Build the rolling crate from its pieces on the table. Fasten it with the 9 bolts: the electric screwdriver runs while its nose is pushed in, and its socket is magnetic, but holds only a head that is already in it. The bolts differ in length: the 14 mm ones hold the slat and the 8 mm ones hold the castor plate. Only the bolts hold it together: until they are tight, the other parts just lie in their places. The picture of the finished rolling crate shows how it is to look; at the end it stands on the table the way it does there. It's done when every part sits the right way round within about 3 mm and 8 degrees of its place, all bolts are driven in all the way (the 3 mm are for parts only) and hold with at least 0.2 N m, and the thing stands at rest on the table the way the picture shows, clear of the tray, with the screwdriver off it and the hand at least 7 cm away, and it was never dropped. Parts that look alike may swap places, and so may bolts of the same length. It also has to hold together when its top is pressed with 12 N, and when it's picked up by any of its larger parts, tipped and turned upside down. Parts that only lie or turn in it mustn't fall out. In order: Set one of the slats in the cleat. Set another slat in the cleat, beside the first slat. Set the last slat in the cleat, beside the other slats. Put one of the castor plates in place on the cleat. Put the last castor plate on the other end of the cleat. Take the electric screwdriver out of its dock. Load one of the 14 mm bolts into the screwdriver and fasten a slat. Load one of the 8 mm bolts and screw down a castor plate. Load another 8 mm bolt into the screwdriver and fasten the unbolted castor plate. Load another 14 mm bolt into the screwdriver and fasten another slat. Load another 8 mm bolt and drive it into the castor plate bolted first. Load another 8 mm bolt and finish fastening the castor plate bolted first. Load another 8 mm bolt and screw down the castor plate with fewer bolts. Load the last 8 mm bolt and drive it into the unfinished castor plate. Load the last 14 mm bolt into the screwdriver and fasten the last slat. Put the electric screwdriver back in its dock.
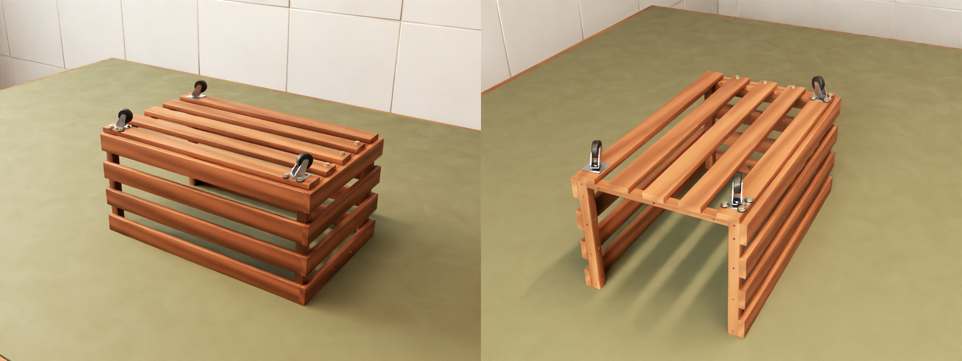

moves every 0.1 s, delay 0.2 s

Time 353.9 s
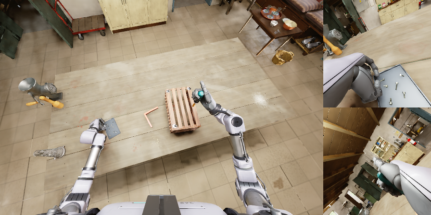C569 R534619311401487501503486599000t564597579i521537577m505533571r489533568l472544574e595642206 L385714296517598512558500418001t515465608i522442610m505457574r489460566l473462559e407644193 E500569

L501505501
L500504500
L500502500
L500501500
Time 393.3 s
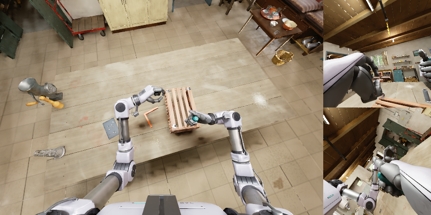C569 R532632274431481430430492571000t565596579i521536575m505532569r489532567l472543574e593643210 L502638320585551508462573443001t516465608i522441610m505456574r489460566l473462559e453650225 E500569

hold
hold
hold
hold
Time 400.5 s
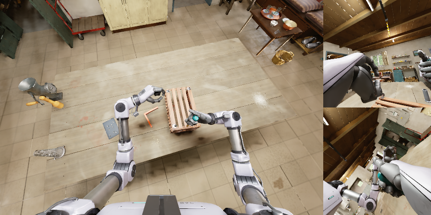C569 R533632275431479431430493571000t565597579i521535574m505532568r490531566l472543573e593643210 L502637319585551508462573443001t516465608i522441610m505456574r489460566l473462559e453650225 E500569

R501499518489500501500
R502500518488500501500r500502495
R502501519488500501500
R501501518488500501500
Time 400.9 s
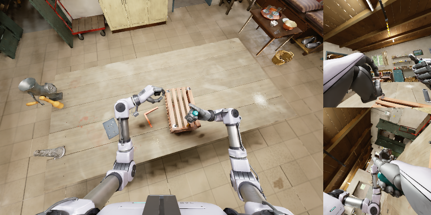C569 R533631282432467435430503571000t565597579i521535574m505531568r490531566l472543573e591644214 L502637319585551508462573443001t516465608i522441610m505456574r489460566l473462559e453650225 E500569

R501501518488500501500
R501501517489500501500
R501499512492500501500
hold
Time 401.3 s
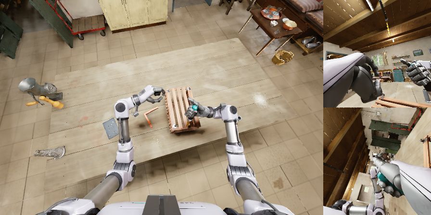C569 R534631291433455441430514570000t565597579i521535574m505531568r490531566l472543573e588644219 L502637319585551508462573443001t516465608i522441610m505456574r489460566l473462559e453650225 E500569

R500496501
R500496501
R500494503
R500492503
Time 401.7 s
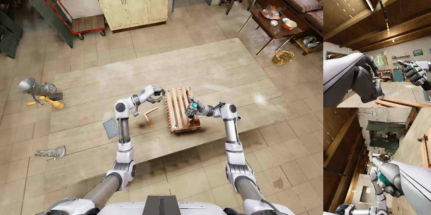C569 R534630293433452444430517569000t565597579i521535574m505531568r490531566l472543573e588644221 L502637319585551508462573443001t516465608i522441610m505456574r489460566l473462559e453650225 E500569

R500494502
R500498501
hold
hold
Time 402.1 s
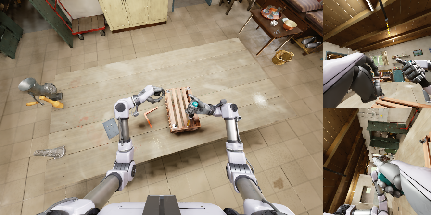C569 R534628294433452444430517569000t565597579i521535574m505531568r490531566l472543573e588644222 L502637319585551508462573443001t516465608i522441610m505456574r489460566l473462559e453650225 E500569

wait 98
R500499500 Li500501500
R500494501 L495502499499499501500
R500489502 L490505497498497502500
R499482502 L481510495496494503500t500499500
R499476501 L472514493494492504500
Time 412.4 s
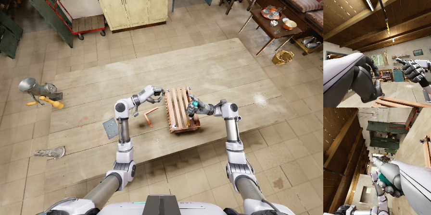C569 R534627294433452444430517569000t565597579i521535574m505531568r490531566l472543573e588644222 L501638319585552508461572443001t516466608i522442610m505456574r489460566l473462559e453650225 E500569

R499477501 L463517490493490506500
R500481501 L458519488492489507500
R500489500499500500500 L457521488491488507500
L457521490491488507500
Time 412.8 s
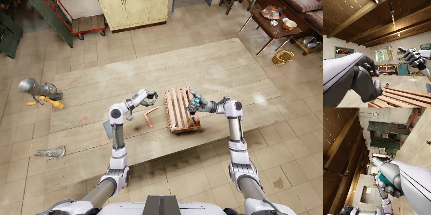C569 R534618295433452444430517569000t565597579i521535574m505531568r490531566l472543573e591642223 L489643317580558513464565433000t516465608i522442610m505456574r489460566l473462559e444652217 E500569

L456523490491488507500
L457524491492488507500
L458525490491488507500
L459525489491488507500
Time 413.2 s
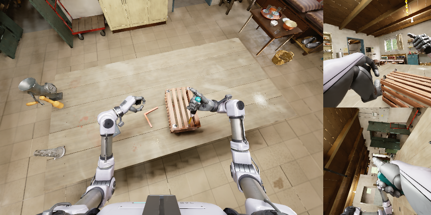C569 R534615295433452444430518569000t565597579i521535574m505531568r490531566l472543573e592642223 L470653312571568518471551419000t516465608i522442610m505456574r489460566l473462559e428651206 E500569

L459525489492488507500
L459526489492488508500
L459527490492488508500
L459528490492488507500
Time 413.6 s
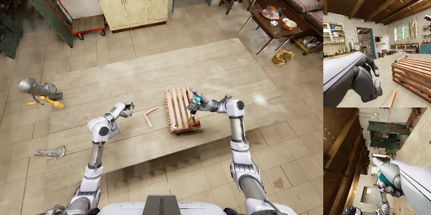C569 R534616295433452444430518569000t565597579i521535574m505531568r490531566l472543573e592642223 L451664308560577521482538409000t516465608i522442610m505456574r489460566l473462559e414647196 E500569

L458529490491489507500
L459529490491489507500
L459530490492488507500
L461530490492489507500
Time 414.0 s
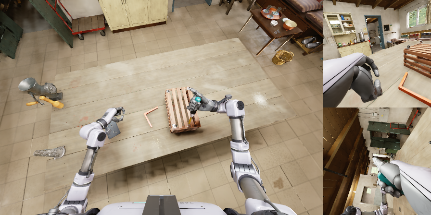C569 R534616295433452444430518569000t565597579i521535574m505531568r490531566l472543573e592642223 L433676303548586520494525403000t516465608i522442610m505456574r489460566l473462559e404642189 E500569

L460531491492489507500
L460531491492489507500
L460532491492489507500
L460532491492489507500
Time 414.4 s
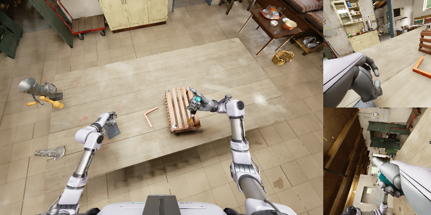C569 R534616295433451444430518569000t565597579i521535574m505531568r490531566l472543573e592642223 L415689299537592516509513401000t516465608i522442610m505456574r489460566l473462559e399638187 E500569

L462531492492489507500
L466528492493490506500
L472524493495492505500
L478519494497495504500
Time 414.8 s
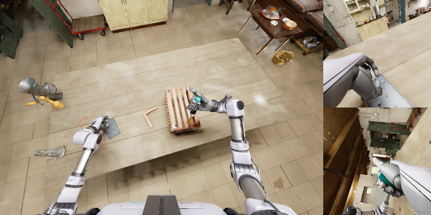C569 R534616295433451444430518569000t565597579i521535574m505531568r490531566l472543573e592642223 L397702295525596510524504403000t516465608i522442610m505456574r489460566l473462559e398638188 E500569

L486513496
L493507498499499501500
hold
hold
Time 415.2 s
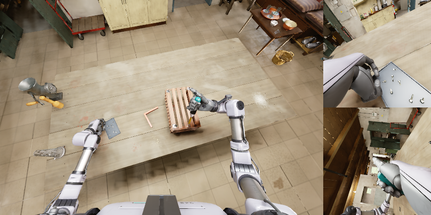C569 R534616295433451444430518569000t565597579i521535574m505531568r490531566l472543573e592642223 L387711293520598507531500405000t516465608i522442610m505456574r489460566l473462559e398638189 E500569

L500500500
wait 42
L501501501
L502503501
L504504501
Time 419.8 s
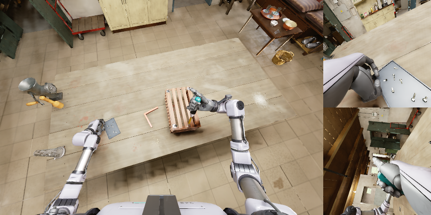C569 R534616295433451444430518569000t565597579i521535574m505531568r490531566l472543573e592642223 L386711292519598506532500405000t516465608i522442610m505456574r489460566l473462559e398639190 E500569

L504504501500499500500
L504504501
L504504501
L504504501
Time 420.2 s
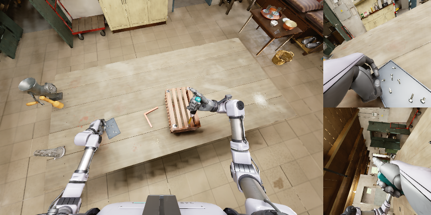C569 R534616295433451444430518569000t565597579i521535574m505531568r490531566l472543573e592642223 L388713293519598506533500405000t516465608i522442610m505456574r489460566l473462559e400640190 E500569

L504505502
L503506501
L502506501
L501505501
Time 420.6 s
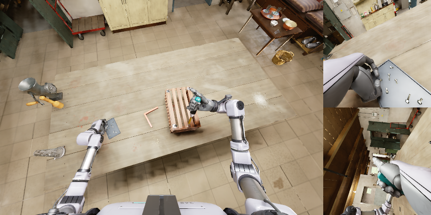C569 R534616295433451444430518569000t565597579i521535574m505531568r490531566l472543573e592642223 L389715293519598506533500405000t516465608i522442610m505456574r489460566l473462559e403641191 E500569

L500503501500499500500
hold
hold
hold
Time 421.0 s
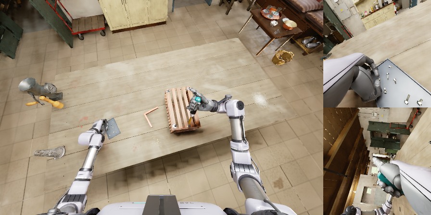C569 R534616295433451444430518569000t565597579i521535574m505531568r490531566l472543573e592642223 L390717294519598506533500406000t516465608i522442610m505456574r489460566l473462559e404642192 E500569

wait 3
L500501500
hold
L500502500
L500502500
hold
Lt500501501
